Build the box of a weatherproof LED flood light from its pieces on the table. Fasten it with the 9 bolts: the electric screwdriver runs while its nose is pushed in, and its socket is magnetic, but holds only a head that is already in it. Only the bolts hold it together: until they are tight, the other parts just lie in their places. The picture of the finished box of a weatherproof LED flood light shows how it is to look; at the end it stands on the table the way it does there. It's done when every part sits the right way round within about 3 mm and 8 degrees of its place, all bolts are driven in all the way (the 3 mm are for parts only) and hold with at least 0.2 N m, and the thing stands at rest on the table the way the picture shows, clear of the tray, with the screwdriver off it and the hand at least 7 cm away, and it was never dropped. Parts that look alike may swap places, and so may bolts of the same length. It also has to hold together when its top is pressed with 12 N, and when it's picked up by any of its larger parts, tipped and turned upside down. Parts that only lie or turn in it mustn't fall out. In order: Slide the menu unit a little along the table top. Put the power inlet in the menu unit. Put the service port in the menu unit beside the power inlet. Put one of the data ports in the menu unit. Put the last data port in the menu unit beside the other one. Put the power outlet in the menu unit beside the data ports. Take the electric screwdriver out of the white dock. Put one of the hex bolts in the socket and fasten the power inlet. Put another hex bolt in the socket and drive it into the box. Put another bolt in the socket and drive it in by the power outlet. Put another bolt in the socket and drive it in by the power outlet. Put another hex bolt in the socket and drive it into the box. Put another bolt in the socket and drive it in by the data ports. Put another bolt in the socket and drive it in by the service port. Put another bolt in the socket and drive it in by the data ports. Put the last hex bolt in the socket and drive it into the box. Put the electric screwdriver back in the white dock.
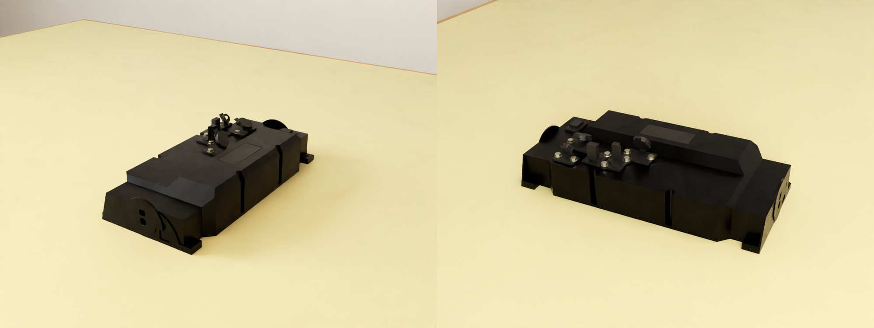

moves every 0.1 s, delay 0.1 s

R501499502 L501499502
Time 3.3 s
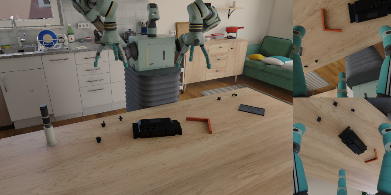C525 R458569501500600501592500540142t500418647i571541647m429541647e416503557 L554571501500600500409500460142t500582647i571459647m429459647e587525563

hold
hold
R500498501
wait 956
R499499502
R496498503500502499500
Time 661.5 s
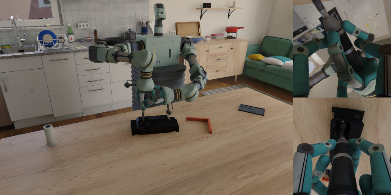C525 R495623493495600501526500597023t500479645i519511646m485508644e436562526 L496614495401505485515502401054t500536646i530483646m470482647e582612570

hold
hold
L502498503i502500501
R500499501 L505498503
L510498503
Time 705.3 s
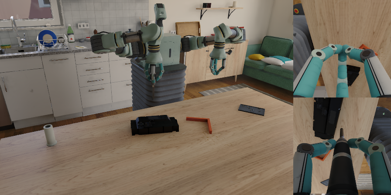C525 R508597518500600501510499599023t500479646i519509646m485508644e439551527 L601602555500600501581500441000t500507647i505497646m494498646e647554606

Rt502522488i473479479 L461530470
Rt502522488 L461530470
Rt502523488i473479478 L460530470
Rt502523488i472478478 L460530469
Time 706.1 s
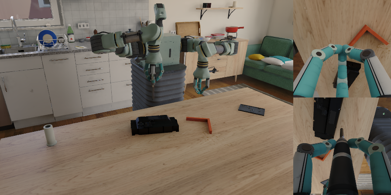C525 R508597518500600501510499599023t500479646i519509646m485508644e439551527 L574623533500600501581500441000t500507647i505497646m494498646e626568580

Rt502523488i472479478 L463529470
Rt502523488 L464528471
Rt502523488 L468525474
Rt502523488i473479479 L475519480
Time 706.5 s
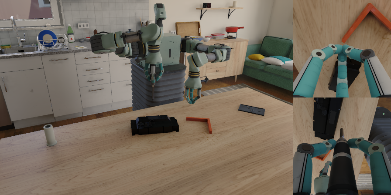C525 R508597518500600501510499599023t500479646i519510646m485508644e439551527 L561634522500600501581500441000t500507647i505497646m494498646e612574571

Rt502523488 L483513487
Rt502523488 L491506494
Rt502523488i473479478
Rt502523488
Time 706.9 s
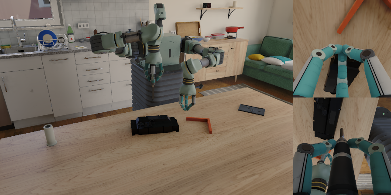C525 R508597518500600501510499599023t500479646i519510646m485508644e440551527 L554640516500600501581500441000t500507647i505497646m494498646e603578567

Rt502523488
Rt502523488
Rt502523488
Rt502523488
Rt502523488
Rt502523488
Rt502523488
Rt502523488
Rt502523488
Rt502523488
Rt502523488i473479479
Rt502523488
Rt502523488
Rt502523488
Rt502523488
Rt502523488 L501497501
Rt502523488 L503493502
Rt502523488 L508489502
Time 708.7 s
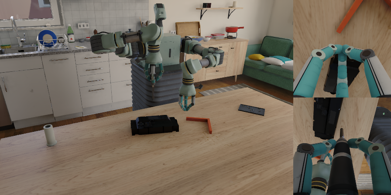C525 R508597518500600501510499599023t500479646i519509646m485508644e440551527 L554640516500600500581500441000t500507647i505497646m494498646e602578567

Rt502523488 L519488503
Rt502523488 L532491503500500501500
Rt502523488 L546498503
Rt502523488 L553504502
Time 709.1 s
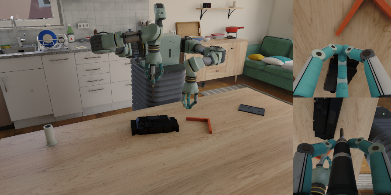C525 R508597518500600501510499599023t500479646i519509646m485508644e440551527 L559637516500600500581500441000t500507647i505497646m494498646e607576569

Rt502523488 L556508502
Rt502523488 L550507502
Rt502523488 L539505503
Rt502523488 L526503503
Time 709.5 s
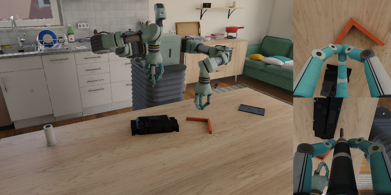C525 R508597518500600501510499599023t500479646i519509646m485508644e439551527 L577639516499600500581501441000t500507647i505497646m494498646e618577574

Rt502523488 L514501503
Rt502523488
Rt502523488
Rt502523488
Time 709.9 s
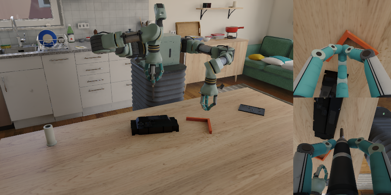C525 R508597518500600501510499599023t500479646i519509646m485508644e439551527 L584640517499600500581501441000t500507647i505497646m494498646e622577577

Rt502523488
Rt502523488
Rt502523488
Rt502523488
Rt502523488
Rt502523488
Rt502523488
Rt502523488
Rt502523488
Rt502523488
Rt502523488
Rt502523488
Rt502523488
Rt502523488
Rt502523488
Rt502523488
Rt502523488
Rt502523488
Rt502523488
Rt502523488
Rt502523488
Rt502523488
Rt502523488 L500497501
Rt502523488 L498493502
Rt502523488 L492489503
Rt502523488 L481488506
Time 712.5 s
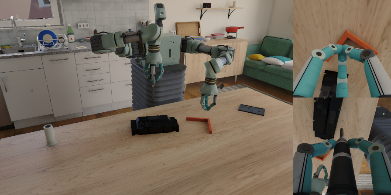C525 R508597518500600501510499599023t500479646i519509646m485508644e439551527 L584639517499600500581501441000t500507647i505497646m494498646e622577576

Rt502523488 L469491509
Rt502523488 L457498512
Rt502523488 L450504514
Rt502523488 L447507514
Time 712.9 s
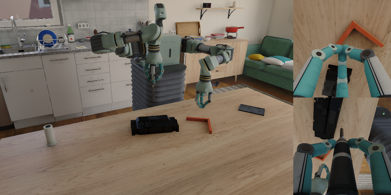C525 R508597518500600501510499599023t500479646i519509646m485508644e439551527 L575637519500600500581500441000t500507647i505497646m494498646e618575574

Rt502523488 L451507513
Rt502523488 L462505510
Rt502523488 L475503508
Rt502523488 L488501505
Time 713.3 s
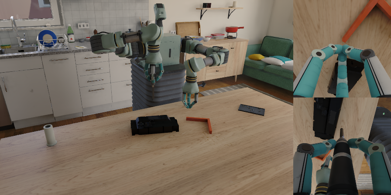C525 R508597518500600501510499599023t500479646i519509646m485508644e439551527 L558639523500600500581500441000t500507647i505497646m494498646e610578570

Rt502523488
Rt502523488
Rt502523488
Rt502523488
Rt502523488
Rt502523488
Rt502523488
Rt502523488
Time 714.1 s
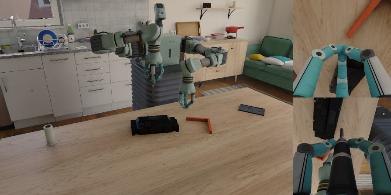C525 R508597518500600501510499599023t500479646i519510646m485508644e439551527 L555640524499600500581501441000t500507647i505497646m494498646e608578569

Rt502523488
Rt502523488
Rt502523488
Rt502523488
Rt502523488
Rt502523488
Rt502523488
Rt502523488
Rt502523488
Rt502523487
Rt502523487
Rt502523488
Rt502523488
Rt502523488
Rt502523488
Rt502523488
Rt502523487
Rt502523487
Rt502523488m517490489
Rt502523488
Rt502523487
Rt502523488
Rt502523488
Rt502523488
Rt502523488
Rt502523487
Rt502523487
Rt502523488i473479480
Rt502523488
Rt502523488
Rt502523487i473479479m517489489
Rt502523487
Rt502523487
Rt502523488
Rt502523488
Rt502523488
Rt502523488
Rt502523488
Rt502523488
Rt502523488
Rt502523488
Rt502523488
Rt502523488
Rt502523488
Rt502523488
Rt502523488
Rt502523488
Rt502523488
Rt502523488
Rt502523488
Rt502523488
Rt502523488
Rt502523488
Rt502523488
Rt502523488
Rt502523488
Rt502523488
Rt502523488
Rt502523488
Rt502523488
Rt502523488
Rt502523488
Rt502523488
Rt502523488
Rt502523488
Rt502523488
Rt502523488
Rt502523488
Rt502523488
Rt502523488
Rt502523488
Rt502523488
Rt502523488
Rt502523488
Rt502523488
Rt502523488
Rt502523488
Rt502523488
Rt502523488
Rt502523488
Rt502523488
Rt502523488
Rt502523488
Rt502523488
Rt502523488
Rt502523488
Rt502523488
Rt502523488
Rt502523488
Rt502523488
Rt502523488
Rt502523488
Rt502523488
Rt502523488
Rt502523488
Rt502523488
Rt502523488
Rt502523488
Rt502523488
Rt502523488
Rt502523488
Rt502523488
Rt502523488
Rt502523488
Rt502523488
Rt502523488
Rt502523488
Rt502523488
Rt502523488
Rt502523488
Rt502523488
Rt502523488
Rt502523488
Rt502523488
Rt502523488
Rt502523488
Rt502523488
Rt502523488
Rt502523488
Rt502523488
Rt502523488
Rt502523488
Rt502523488
Rt502523488
Rt502523488
Rt502523488
Rt502523488
R502496502t502523488 L501496501t500486493i483509489m517509489
R504494503500499499500t502523488 L502491501500501500500t500484491i481511486m520511486
R510492505501498497500t502523488 L508486502500504500500t500483490i480511485m521511485
R520494509502497494500t502523488 L518482504499510501500
R532499514503496491500t502523488 L532484506499516501500
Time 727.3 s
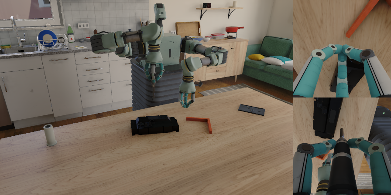C525 R509596519501600501509499600023t500479646i519510646m485508644e440551527 L555638523499600500580501440000t500506647i505497646m494497647e609577570

R543506518505495488500t502523488 L545490507499523502500
R549512519505494485500t502523488 L554498509499527502500e540499524
R552515519506493484500t502523488 L558502509498530503500
R551517519505493484500t502523488i472480479 L559503510498531503500
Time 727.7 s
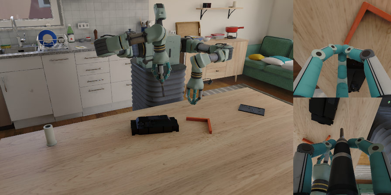C525 R522598524514599506503493600023t500479646i519509646m485508644e446556523 L568634525498600499564501423000t500506647i505497646m494497646e620573575

R550515519505493483500t502523488e523530489 L560501510498531502500
R549516520505493483500t502523488 L561502511497531502500
R549516520505494483500t502523488 L561503511497531502500
R548518519504494483500t502523488i472479479 L560505512497532502500
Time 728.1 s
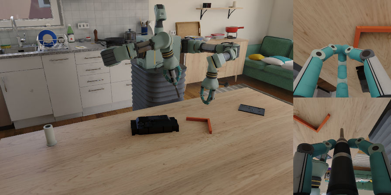C525 R540604530531594514493487599023t500479646i518510646m485508644e454567520 L589635528494600498532500405000t500506647i505497646m494497646e634572586

R548517518503494484500t502523488 L560504511497532502500
R542514516503495486500t502523487 L560503511496532502500
R532510512502496489500t502523488i473480480 L560503511496531502500
R520506508501498492500t502523488 L560503512496531501500
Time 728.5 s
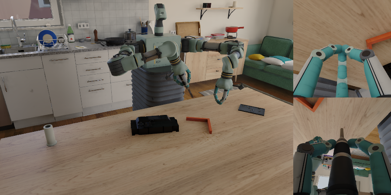C525 R557610536546586521484485597023t500479646i518510646m485508644e462578518 L609637531490599498495497400000t500506647i505497646m494497646e644572597

R509502504t502523488 L560503511495531501500
Rt502523487i473479479 L559504511495531501500
Rt502523487 L559504510495531501500
R499498501t502523488 L558504510495531501500
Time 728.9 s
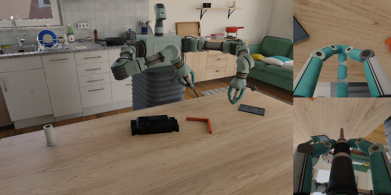C525 R563612538552582523481485597023t500479646i518510646m485508644e465583518 L630639535487599496459491409000t500506647i505497646m494497646e650572606

Rt502523488i473480480 L559503510494531501500
Rt502523488 L558503511494532501500
Rt502523488 L558502512494532501500
Rt502523487 L557502513494531501500
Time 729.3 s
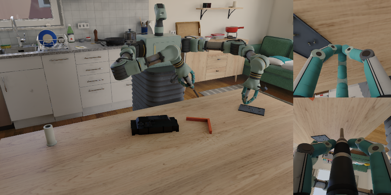C525 R563612538552582523481485597023t500479646i518510646m485508644e465583518 L651641538484599495430485430000t500506647i505497646m494497646e653573611

Rt502523487i473479479 L555501512494529500500
Rt502523488 L548501509494526500500
Rt502523488 L536500506495520500500
Rt502523488i473480480 L522500503497513500500
